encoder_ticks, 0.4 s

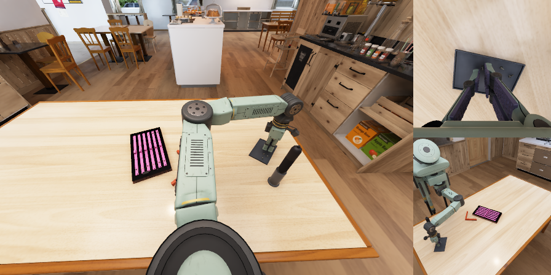R joints -8 98 93 88 82 87 38, 685 -331 31, 0 0 -100, -89 46 0, 10. Torso joints 586. Base. Head -2 45. Camera 237 -3 558, 71 -2 -71, -4 -100 0
1957,3158,3109,3048,2985,3039,2476,10,586,0,0,2048,2025,2561

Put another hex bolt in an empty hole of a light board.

1958,3152,3115,3049,2992,3032,2480,10,586,0,0,2048,2025,2561
